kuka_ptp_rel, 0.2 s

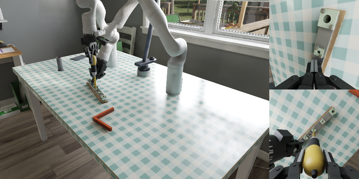R joints 23 35 -35 81 21 70 62, 428 23 983, 1 1 -100, 85 53 2, 36. L joints 84 44 29 113 28 15 -1, 396 -48 815, 50 0 -87, -87 0 -50, 0. Camera 981 1032 1339, -59 -68 -44, -76 65 -1

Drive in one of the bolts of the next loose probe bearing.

R: PTP_REL {A1 -0.01, A2 0.01, A3 0.01, A4 0.04, A5 0.01, A6 -0.05, A7 0.00}
R: GRIP(26.5)
